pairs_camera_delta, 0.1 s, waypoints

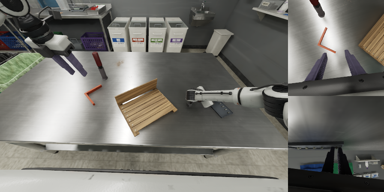R 493 12 660, 87 5 49, -22 -84 49, 11. L -316 -113 459, 5 46 89, 98 15 -13, 56. Base. Head 2 51. Camera 539, 0 -63 -78

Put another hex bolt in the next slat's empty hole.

R: position x=+0 y=+1 z=+1 rotation rx=-0.5 ry=-0.6 rz=+0.2 grip=-11 | L: position x=+0 y=+0 z=+0 rotation rx=+0.1 ry=+0.0 rz=+0.3 | base forward=+0 left=+0 turn_left=+0.0 | head pan=-0.1 tilt=+0.0
